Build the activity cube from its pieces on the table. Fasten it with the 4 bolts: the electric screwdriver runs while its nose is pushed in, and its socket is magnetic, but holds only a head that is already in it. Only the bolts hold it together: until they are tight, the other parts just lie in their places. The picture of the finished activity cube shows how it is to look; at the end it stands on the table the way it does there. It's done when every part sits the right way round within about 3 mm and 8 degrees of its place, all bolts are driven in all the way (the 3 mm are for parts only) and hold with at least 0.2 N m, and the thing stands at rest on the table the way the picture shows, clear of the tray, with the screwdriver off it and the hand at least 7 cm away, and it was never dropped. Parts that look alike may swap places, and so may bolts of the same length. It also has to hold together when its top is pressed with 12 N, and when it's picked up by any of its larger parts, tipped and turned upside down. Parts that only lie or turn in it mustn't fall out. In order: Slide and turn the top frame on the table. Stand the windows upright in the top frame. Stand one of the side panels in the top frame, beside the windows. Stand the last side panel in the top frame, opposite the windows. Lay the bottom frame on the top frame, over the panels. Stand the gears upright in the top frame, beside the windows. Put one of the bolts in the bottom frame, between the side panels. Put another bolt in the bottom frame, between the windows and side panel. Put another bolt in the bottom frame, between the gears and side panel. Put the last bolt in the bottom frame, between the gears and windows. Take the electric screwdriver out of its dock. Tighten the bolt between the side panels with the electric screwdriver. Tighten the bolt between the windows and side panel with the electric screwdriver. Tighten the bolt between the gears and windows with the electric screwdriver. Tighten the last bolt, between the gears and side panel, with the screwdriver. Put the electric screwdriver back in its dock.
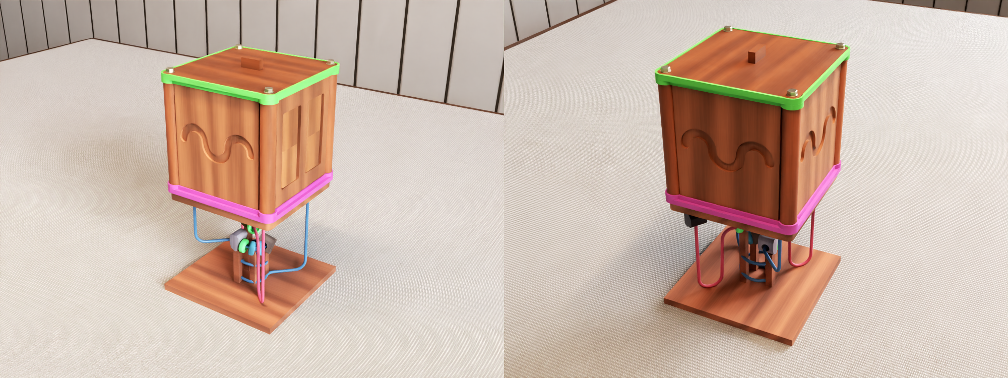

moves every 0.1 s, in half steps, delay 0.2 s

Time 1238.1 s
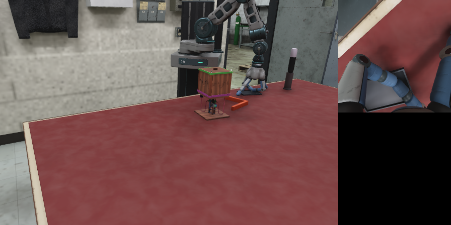C521 R628606609498600504560504420000t500493626i629500633m500507626r370500632e605475619

R499512502
R499508502
R499502502t500502499
R499496502r507500507
R499486502i493500507r507500507
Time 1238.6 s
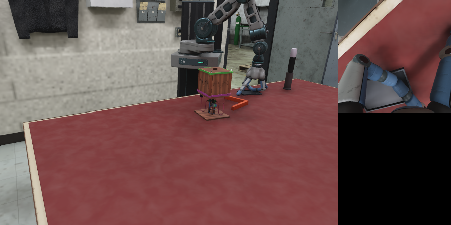C521 R628606609498600504560504420000t500493626i629500633m500507627r370500632e605475619

R498476499i493500506
R500472497i493500506r506500506
R498476499i493500506r507500506
R500484500i493500505r507500506
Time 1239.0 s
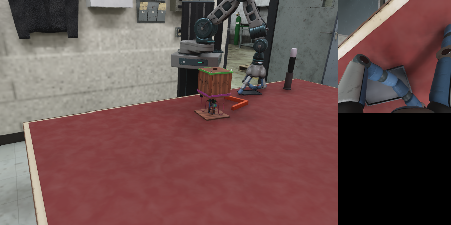C521 R628602609497600504562505422000t500493627i621500640m500507627r377500639e603472620

R500492500i493500505r507500505
Ri493500505r507500505
Ri493500505r507500505
Ri493500505r507500505
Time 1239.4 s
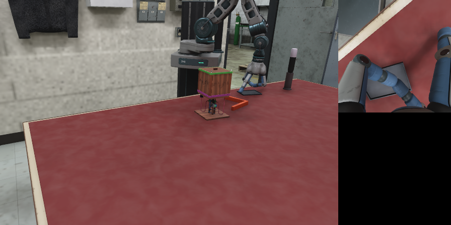C521 R628599609497600504563505422000t500493627i613500647m500507627r385500646e600470621

Ri493500504r507500505
Ri494500504r507500504
Rr504500502
Ri496500502
